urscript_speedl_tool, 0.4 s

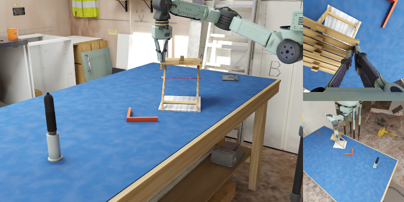R 44 303 1548, -1 100 3, -96 0 -27, 6. Base. Camera 529, 0 32 95, 100 1 0

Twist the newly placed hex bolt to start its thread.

speedl(in_tool([0.000, 0.001, 0.006, 0.00, 0.00, -0.01]), a=5)
rq_move(255)
set_base([0.000, 0.000, 0.000])
